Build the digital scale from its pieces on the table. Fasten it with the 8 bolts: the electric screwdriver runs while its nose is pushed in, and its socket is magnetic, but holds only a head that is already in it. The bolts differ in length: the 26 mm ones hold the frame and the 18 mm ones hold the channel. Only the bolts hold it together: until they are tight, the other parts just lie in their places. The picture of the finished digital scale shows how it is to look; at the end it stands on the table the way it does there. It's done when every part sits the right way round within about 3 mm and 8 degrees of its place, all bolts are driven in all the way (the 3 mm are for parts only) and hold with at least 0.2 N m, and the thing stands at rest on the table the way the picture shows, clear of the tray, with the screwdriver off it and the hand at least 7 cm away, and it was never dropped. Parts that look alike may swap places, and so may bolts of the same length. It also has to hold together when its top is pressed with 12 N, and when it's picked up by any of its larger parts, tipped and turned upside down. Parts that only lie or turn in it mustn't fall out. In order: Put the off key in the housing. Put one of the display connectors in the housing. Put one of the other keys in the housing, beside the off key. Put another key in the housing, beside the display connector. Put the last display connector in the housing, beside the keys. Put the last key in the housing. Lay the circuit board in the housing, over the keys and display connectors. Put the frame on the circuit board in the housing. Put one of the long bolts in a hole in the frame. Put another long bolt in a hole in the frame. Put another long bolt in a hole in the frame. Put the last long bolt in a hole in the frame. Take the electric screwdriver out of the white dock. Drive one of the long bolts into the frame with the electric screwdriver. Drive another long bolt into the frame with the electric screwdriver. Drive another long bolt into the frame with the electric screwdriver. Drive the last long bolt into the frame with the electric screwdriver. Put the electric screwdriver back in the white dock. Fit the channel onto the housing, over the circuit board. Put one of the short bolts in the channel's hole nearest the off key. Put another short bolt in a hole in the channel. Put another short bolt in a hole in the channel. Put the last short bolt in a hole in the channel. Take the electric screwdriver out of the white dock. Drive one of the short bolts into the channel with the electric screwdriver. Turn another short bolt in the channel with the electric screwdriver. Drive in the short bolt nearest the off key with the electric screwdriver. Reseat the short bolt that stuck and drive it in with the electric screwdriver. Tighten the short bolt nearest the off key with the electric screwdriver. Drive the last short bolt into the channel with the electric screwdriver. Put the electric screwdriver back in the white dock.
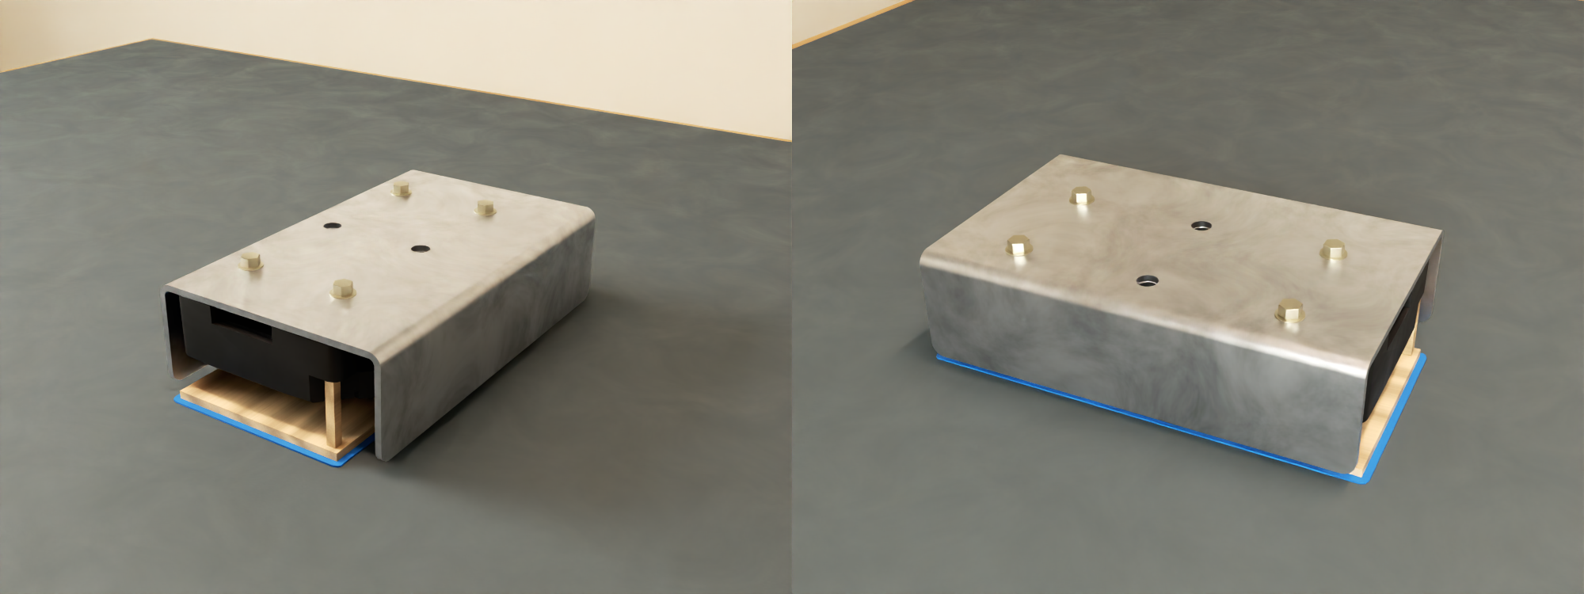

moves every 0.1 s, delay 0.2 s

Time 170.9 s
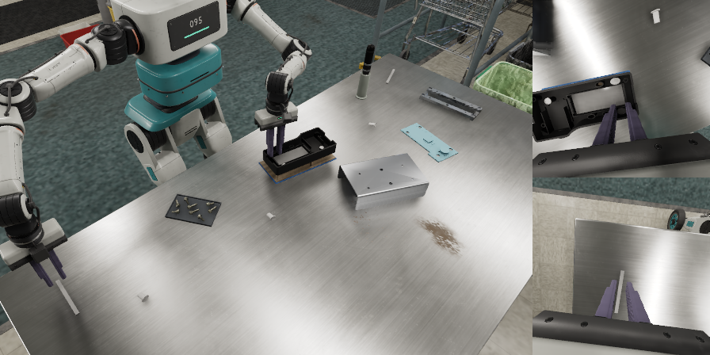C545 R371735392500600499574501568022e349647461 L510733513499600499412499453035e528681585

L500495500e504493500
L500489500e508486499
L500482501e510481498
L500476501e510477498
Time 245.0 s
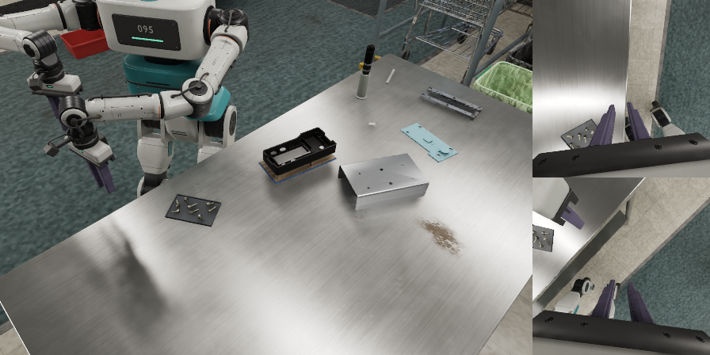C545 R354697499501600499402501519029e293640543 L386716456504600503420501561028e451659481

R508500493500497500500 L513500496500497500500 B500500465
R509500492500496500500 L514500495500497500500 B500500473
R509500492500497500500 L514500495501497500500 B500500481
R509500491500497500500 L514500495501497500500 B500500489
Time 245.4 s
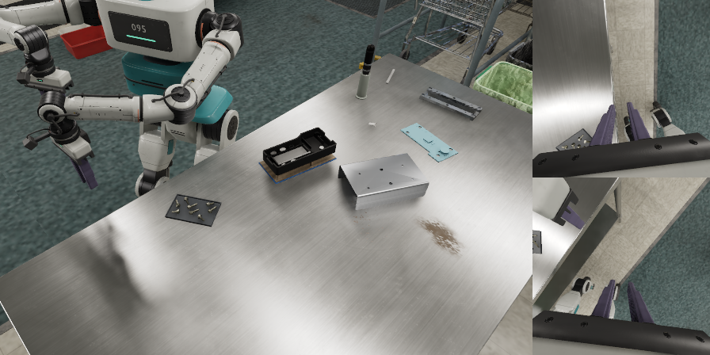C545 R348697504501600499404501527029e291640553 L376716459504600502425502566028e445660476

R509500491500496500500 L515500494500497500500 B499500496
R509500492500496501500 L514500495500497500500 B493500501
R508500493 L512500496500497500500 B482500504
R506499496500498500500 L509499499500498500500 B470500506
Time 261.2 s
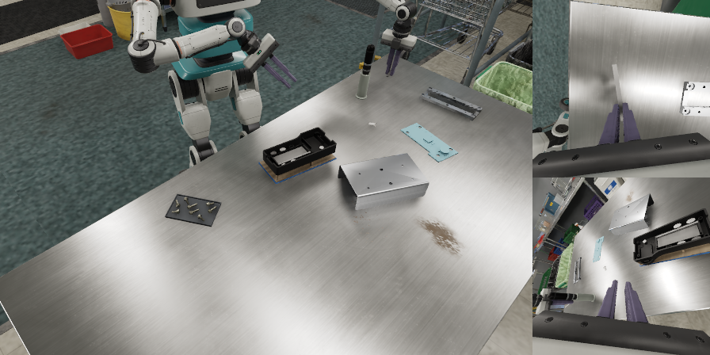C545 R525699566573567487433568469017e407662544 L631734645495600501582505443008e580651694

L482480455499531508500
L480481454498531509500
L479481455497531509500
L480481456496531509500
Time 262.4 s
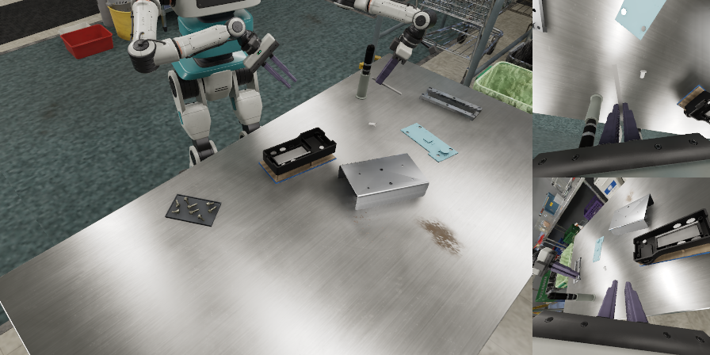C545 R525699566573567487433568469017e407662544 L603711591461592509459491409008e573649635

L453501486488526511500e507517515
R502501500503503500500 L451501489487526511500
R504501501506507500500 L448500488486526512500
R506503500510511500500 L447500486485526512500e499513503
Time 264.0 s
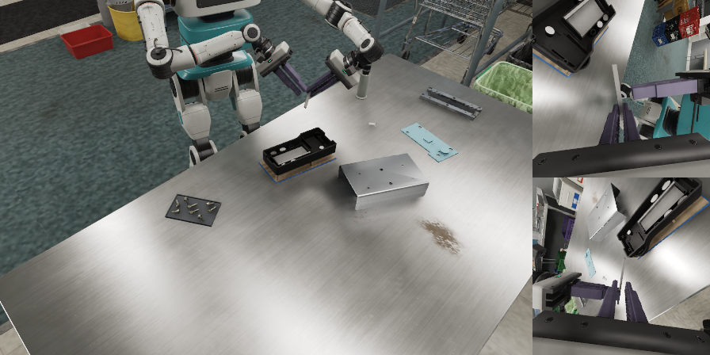C545 R534706565569571484431571515017e419670549 L540711572433572515430431516008e569667635

hold
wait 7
R503503499
R506507498
R509509499500499500500
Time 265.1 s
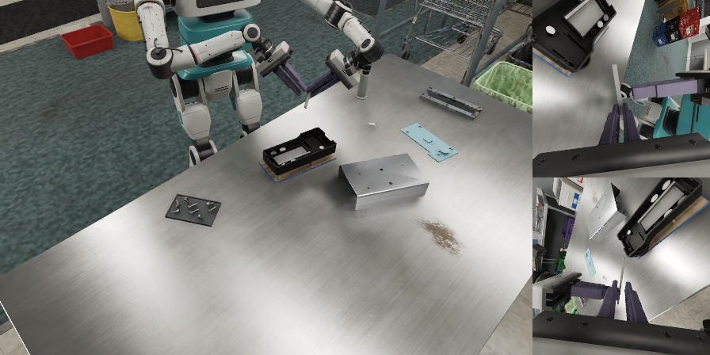C545 R534706565569571484431571515017e419670550 L540711572432572515430431516008e569667635

R510510499
R508508499
R505505498500500500483
R502502499
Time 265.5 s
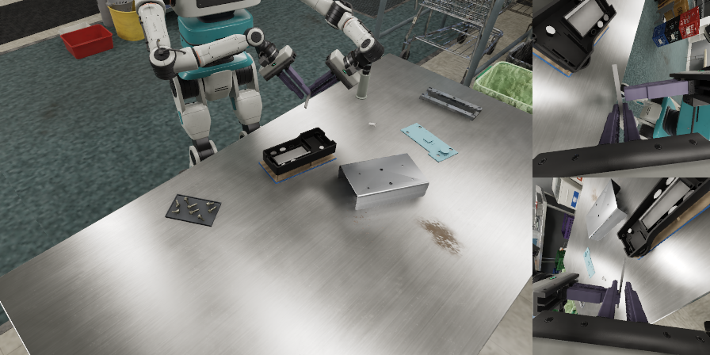C545 R538710564569571485430570514017e422671551 L540711572432572515430431516008e569667635

hold
hold
hold
hold
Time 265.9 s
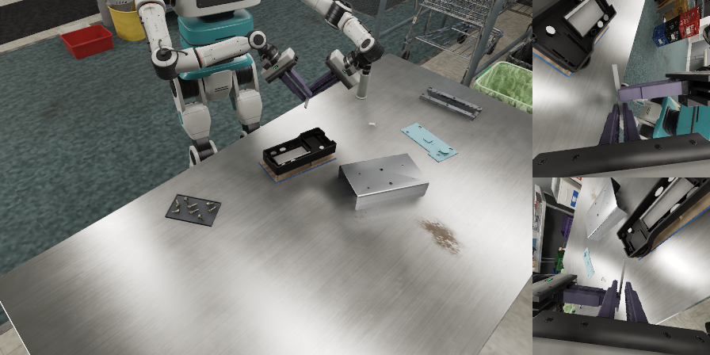C545 R539711564569571485430570514009e422671551 L540711572432572515430431516008e569667635

hold
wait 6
Re500496498
hold
hold
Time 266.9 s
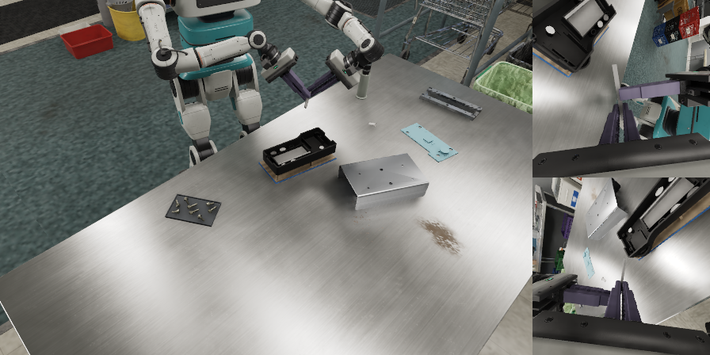C545 R539711564569571485430570514004e422671551 L540711572432572515430431516008e569667635

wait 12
L500500500500500500514
hold
hold
hold
hold
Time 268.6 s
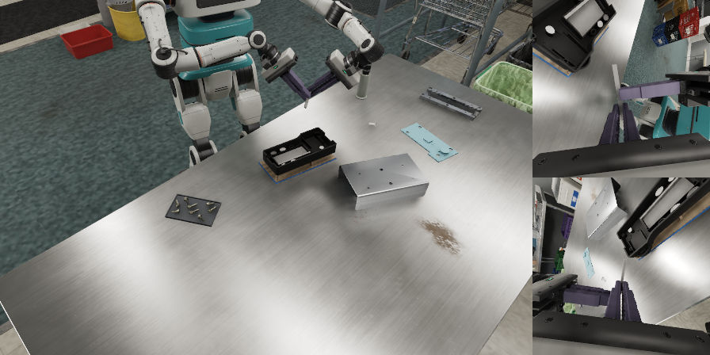C545 R539711564569571485430570514004e422671551 L540711572432572515430431516010e569667635

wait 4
L503497499
L506494499
L508491497e502488496
L509490496
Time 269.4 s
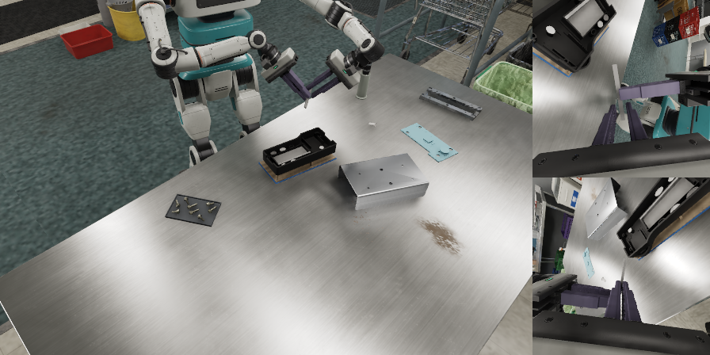C545 R539711564569571485430570514004e422670551 L541710572432572515430431516022e569666634

L509490497
L507492499e500491497
hold
L502499500
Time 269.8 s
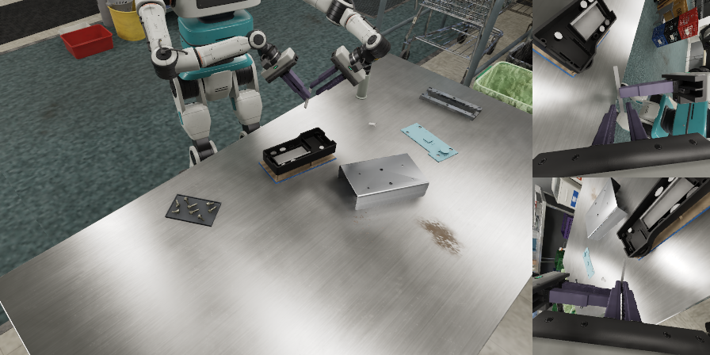C545 R539711564569571485430570514004e422670551 L545706571432572515430431516022e569661632

hold
hold
hold
hold
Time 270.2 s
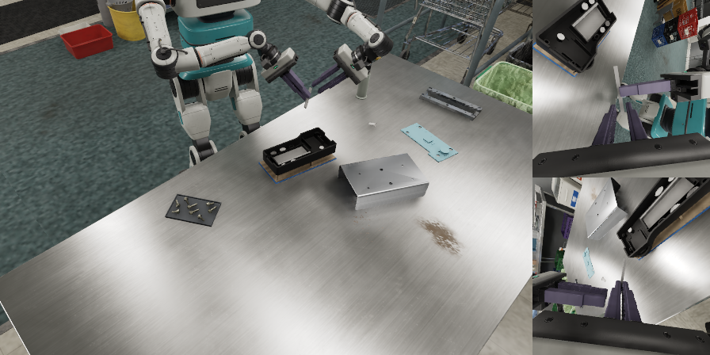C545 R539711564569571485430570514004e422670551 L546705571432572515430431516022e569660632

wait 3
B507500500
B521500500
B536500499
L500502497 B547500499
B554500499
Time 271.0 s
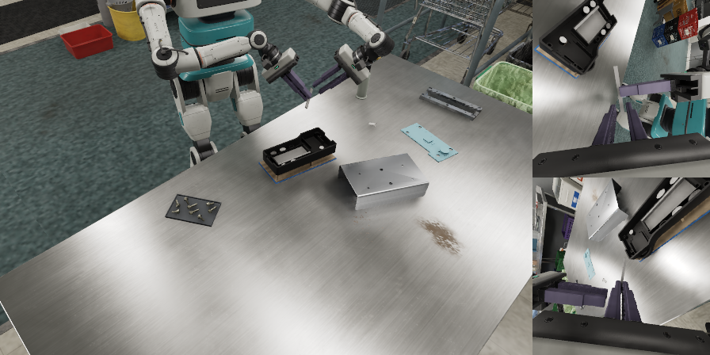C545 R541710559569571484431571514004e426670543 L548705566433572515430431516022e573660624

L500500500 B555500499
B550500499
B541500500
B528500500
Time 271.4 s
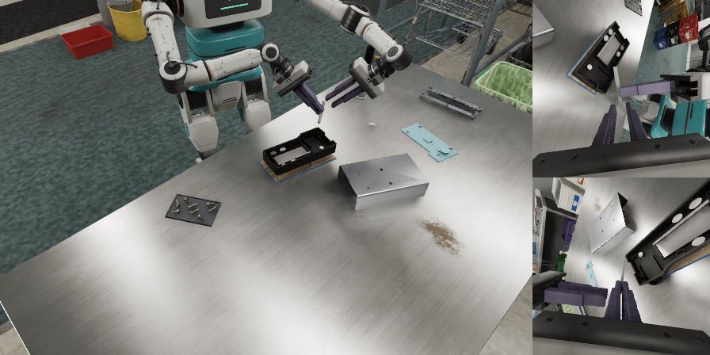C545 R552711537569571484430570515004e436670522 L558706544432572516430431516022e583660603

B512500500
hold
L500499502499500500500
hold
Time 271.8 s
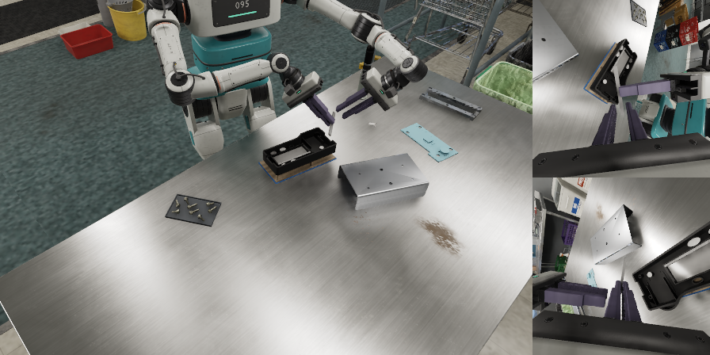C545 R556711528569571485430570515004e439670515 L563706535432572516430431516022e587660596

hold
hold
hold
hold
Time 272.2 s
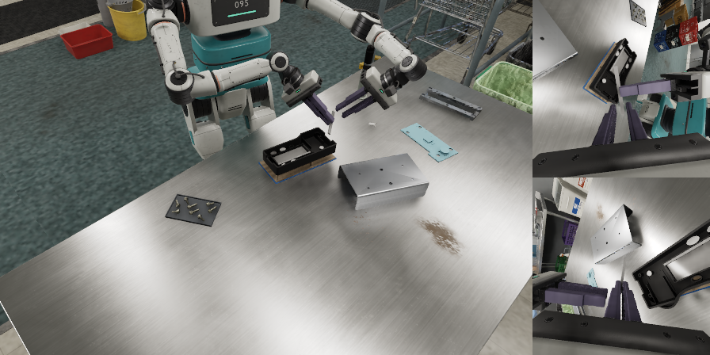C545 R556711529569571484430570515004e439670516 L563706536432572515430431516022e587660597

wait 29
R499500500 L501500501500500500504
R496501499502502502500 L503502503502498498500
R492503498505504504500 L507505507504494495500
R487505496508507507500 L513509512506490491500
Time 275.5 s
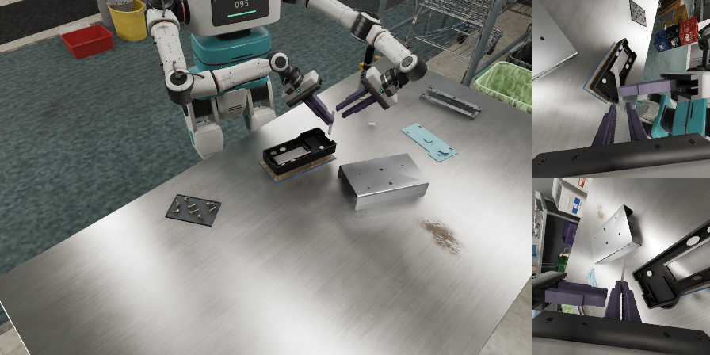C545 R555711528568571484430570515004e439670515 L563706536433572515430431516022e587660597

R481506494510511511500 L518512517508486487500
R475508492513514514500 L523514522509481484500
R471509491514517516500 L527516527510478482500
R468509490514519517500 L529517529510476481500
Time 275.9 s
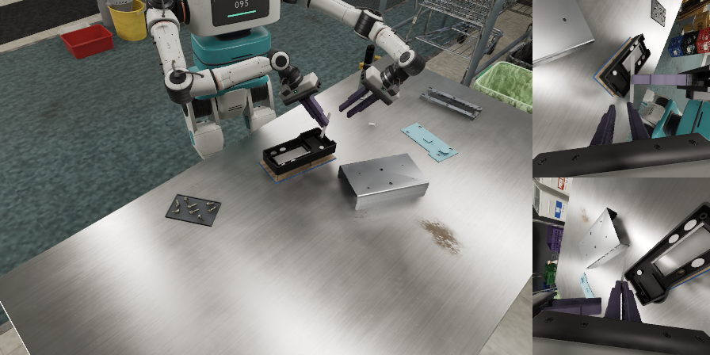C545 R548713526556582486425557534004e440668515 L570710542443581512418443495026e593661609

R467509490513520518500 L529517528509474481500
R467509491511520519500 L529517528508473482500
R469509492509520518500 L530517529506473482500
R473511493508518516500 L530517529504473482500e506490538
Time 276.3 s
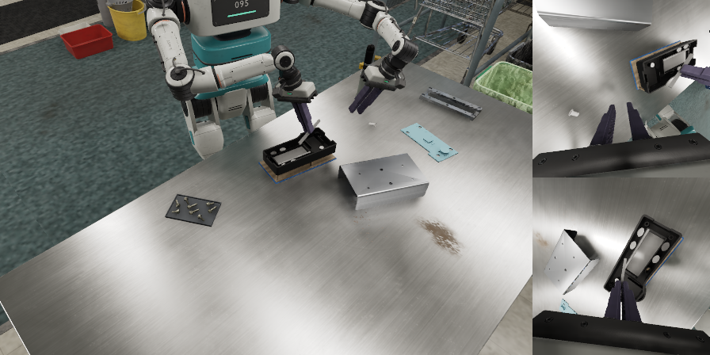C545 R534717522530595492429527565004e442665515 L582718555465594507415472456026e599659627

R477514494506515514500 L528515527502473483500
R483516495504511511500 L525512523500476486500
R489518496502508507500 L522510520500480489500
R494518498 L516507515500485492500
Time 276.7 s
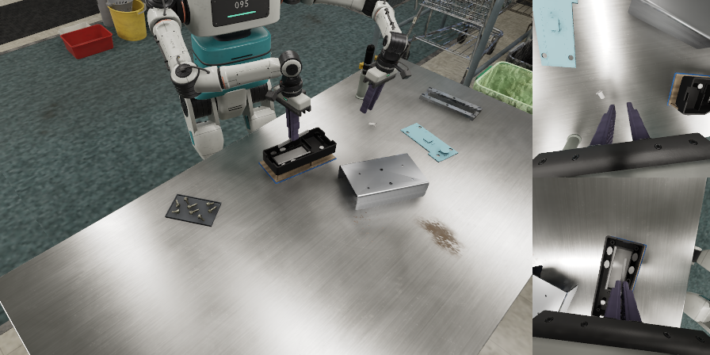C545 R523722519505600499444504583004e446665516 L595725567490599502436495424026e600655642

R498515499500501501500 L510504508500491495500
R499510499 L504502504500496497500
R500506500 L501501501
hold
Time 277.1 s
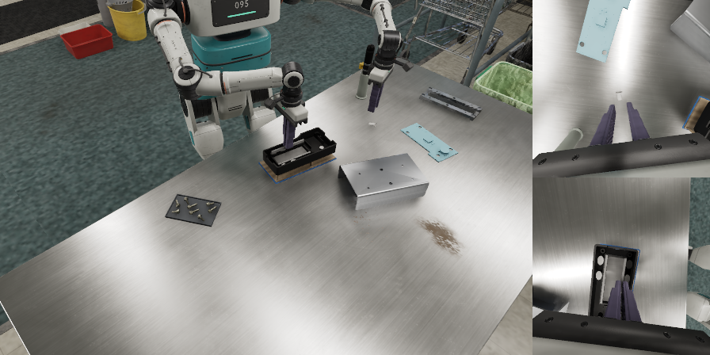C545 R521729518500600500449500586004e446667517 L601727573501600501452501412026e600654647

hold
hold
hold
hold
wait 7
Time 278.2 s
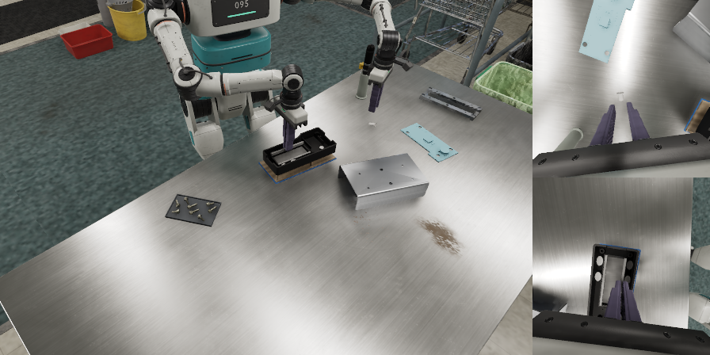C545 R521730518501600500449501586004e446668517 L601727573501600500452501412026e600654647

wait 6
R500501500
R500502500
R500503500
R500502500
R500502500
hold
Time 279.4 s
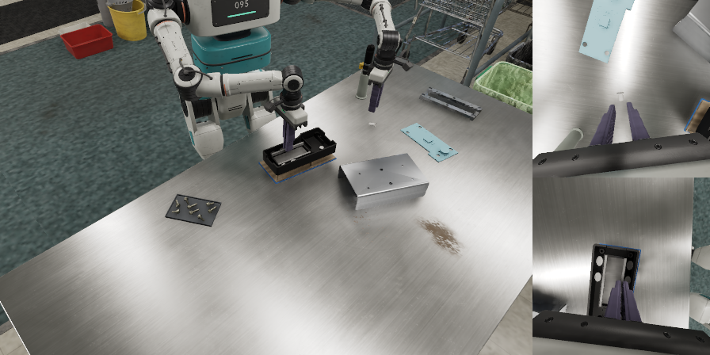C545 R521731518501600500449501586004e446668517 L601727573501600500452501412026e600654647

R500502500
hold
hold
hold
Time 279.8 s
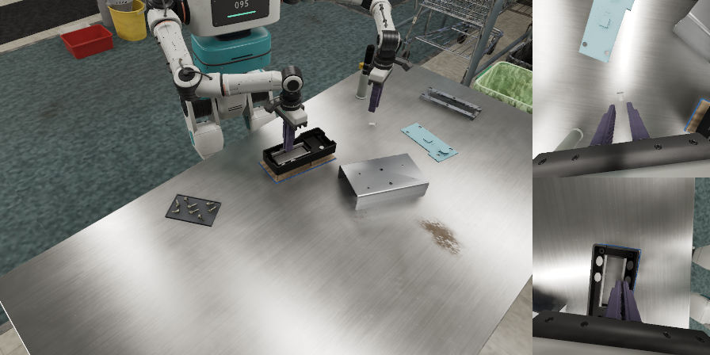C545 R521732518501600500449501586004e445668517 L601727573501600500452501412026e600654647

hold
Re501492498
hold
hold
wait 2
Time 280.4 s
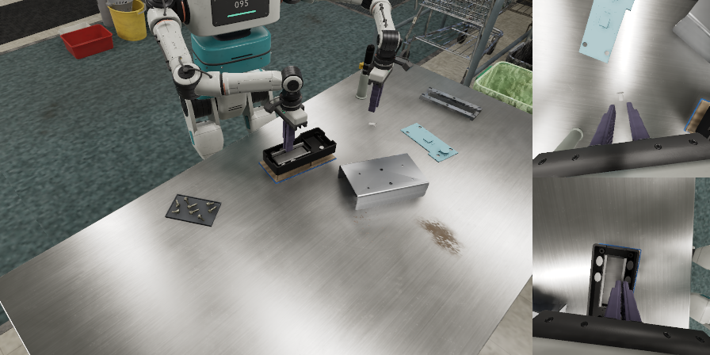C545 R521732518501600500449501586004e445666516 L601727573501600500452501412026e600654647

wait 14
R500499500
R500498500
R500498500
hold
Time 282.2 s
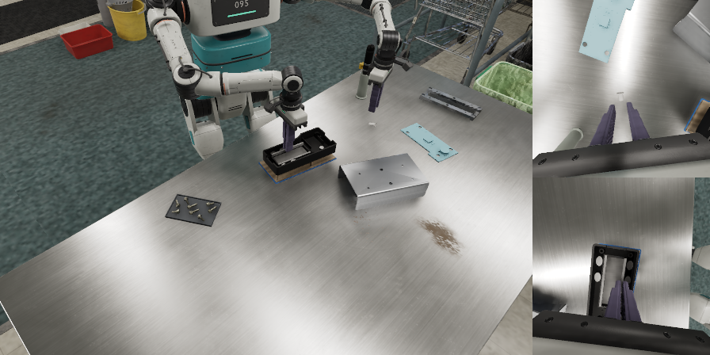C545 R521731518501600500449500586004e446666516 L601728573501600500452501412026e600654647

R499501500
R500502500
R500503500
hold
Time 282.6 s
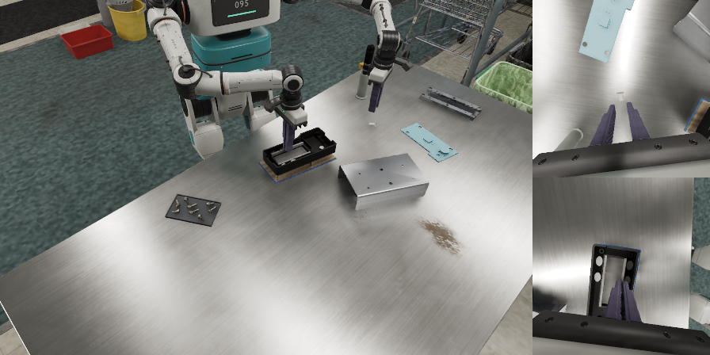C545 R520731518501600500449501586004e446666516 L601727573501600500452501412026e600654647

hold
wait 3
Re501492498
hold
hold
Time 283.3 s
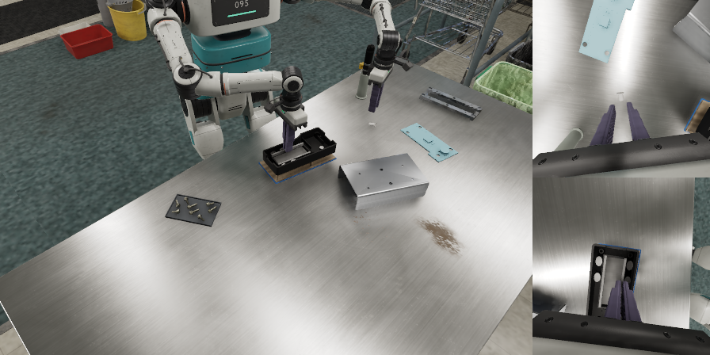C545 R520732518501600500449500586004e446665516 L601727573501600500452501412026e600654647

hold
hold
R500500500
hold
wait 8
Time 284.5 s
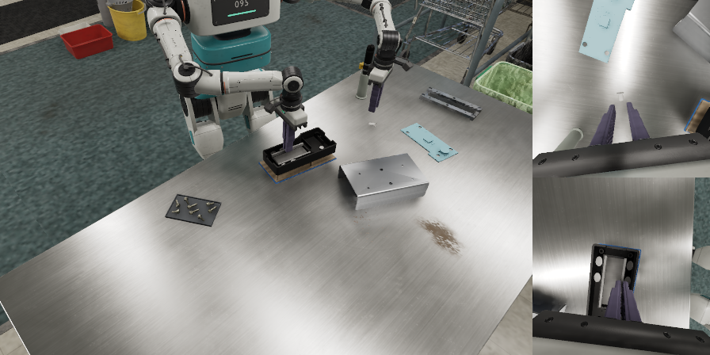C545 R520732518501600500449501586004e446664516 L601727573501600500452501412026e600654647

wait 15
L500504500
L501509500
R500501500 L501512500
R500502500500499500515 L500513500
R500502500500499500507 L500512500
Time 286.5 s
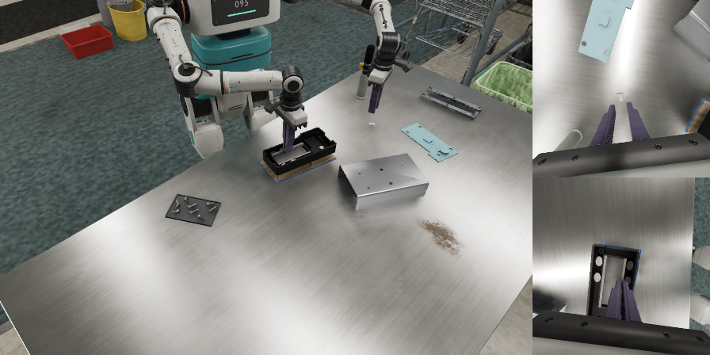C545 R520732518501600500449501586004e446664516 L602730573501600500452501412026e600655647

L500511500
L500507500
hold
R500497500 L501500500
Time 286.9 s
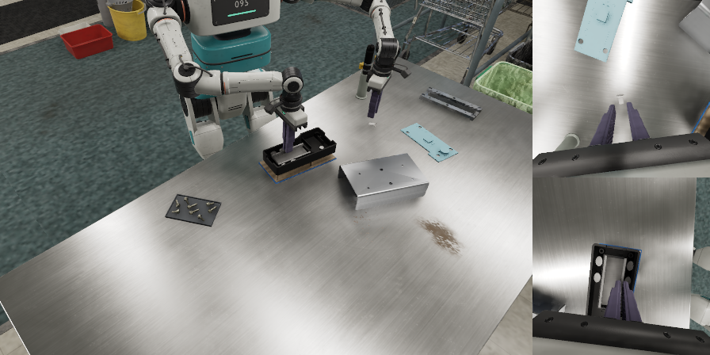C545 R520733518501600500448501585011e446665516 L602735573501600501452501412026e600656647

R500493500
R500486500
R500479500
R500475500
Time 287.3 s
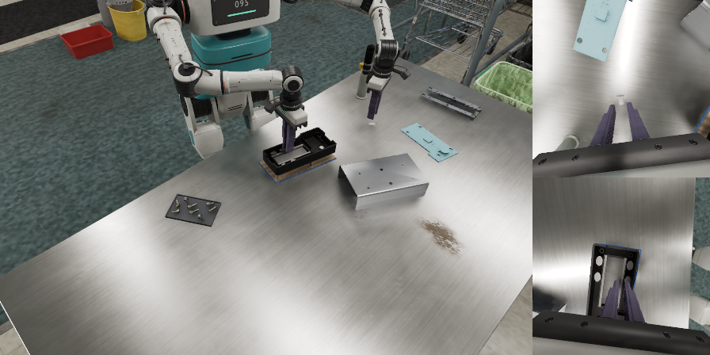C545 R520730518501600500448501585011e446663516 L602735573501600500452501412026e600656647

R500474500
R500477500
R500483500500500501500
R500491500
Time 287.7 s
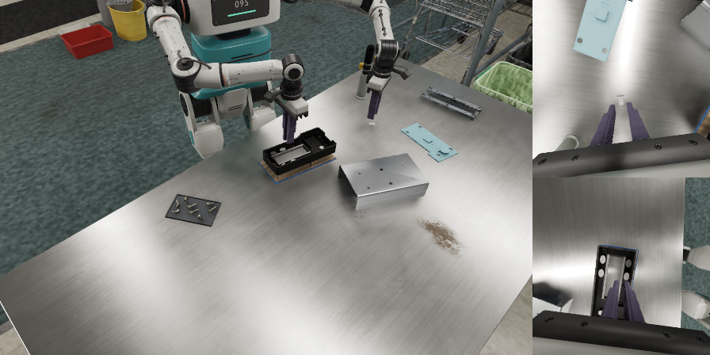C545 R521719518501600500448501585011e446658514 L602735573501600500452501412026e600656647

hold
hold
hold
hold
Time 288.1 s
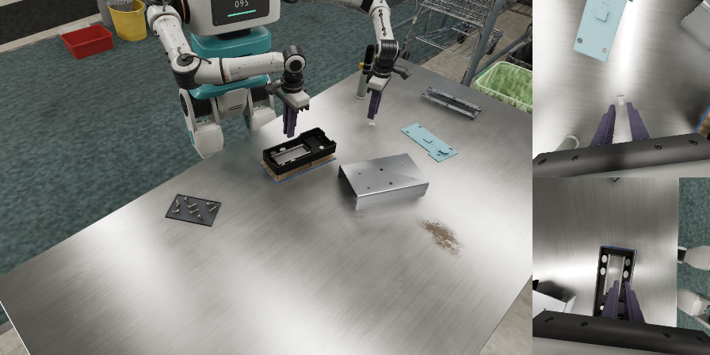C545 R521716518500600500448500585011e446656514 L602735573501600500452501412026e600656647

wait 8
L499504500
L499509500
L500515500
L500519499
L499518500
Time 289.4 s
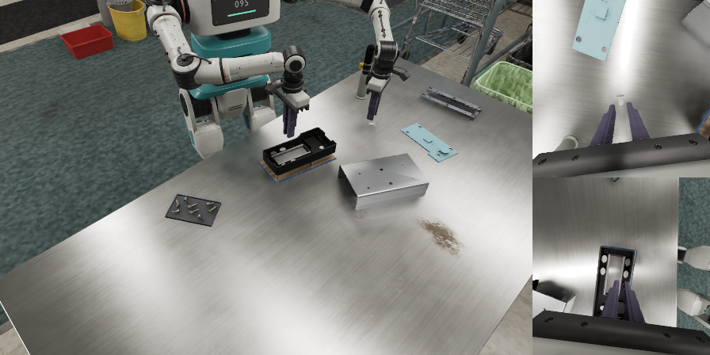C545 R521716518500600500448500585011e446656514 L602738573501600500452501412026e600657646

L500514500
L500509501
L500504500500500500480
hold
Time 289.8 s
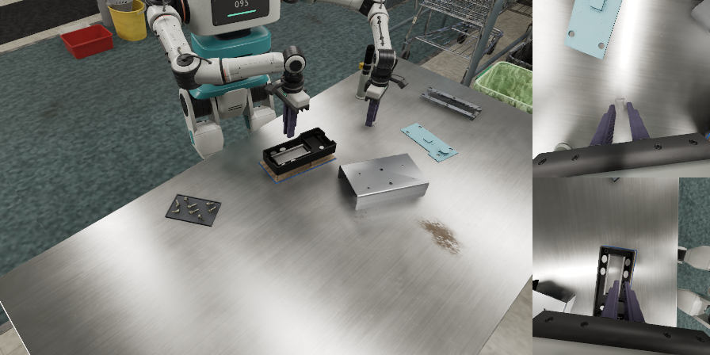C545 R521716518500600500448500585011e446656514 L602745573501600501452501412026e599659645

hold
hold
L500500500
hold
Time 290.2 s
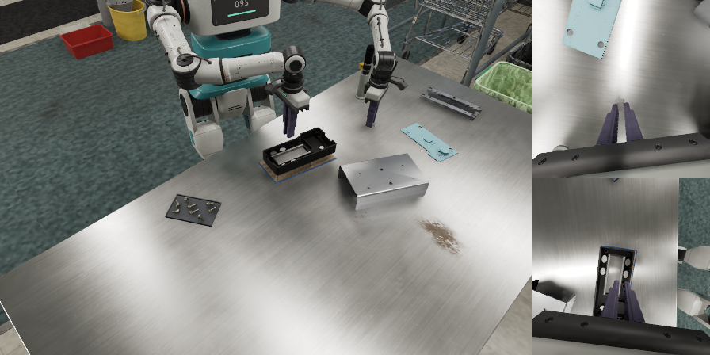C545 R520716518500600500448500585011e446656514 L602746573501600501452501412013e599659645

hold
L500496500
L500491500
L500486500
L500483500
L500484500
